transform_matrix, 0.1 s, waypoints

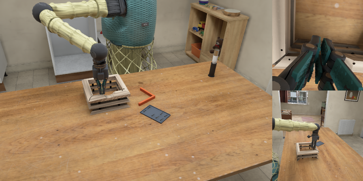R 661 -527 128, -5 2 -100, 31 95 0, 5. Base. Camera 1705 -862 816, -74 39 -54, 46 89 1
matrix: -0.949 0.311 -0.052 0.661 0.310 0.951 0.016 -0.527 0.055 -0.001 -0.999 0.128; gripper: 0.005
base: 0.000 0.000 0.000

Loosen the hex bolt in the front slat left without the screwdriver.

matrix: -0.946 0.319 -0.056 0.661 0.318 0.948 0.017 -0.527 0.058 -0.001 -0.998 0.129; gripper: 0.000
base: 0.000 0.000 -0.001
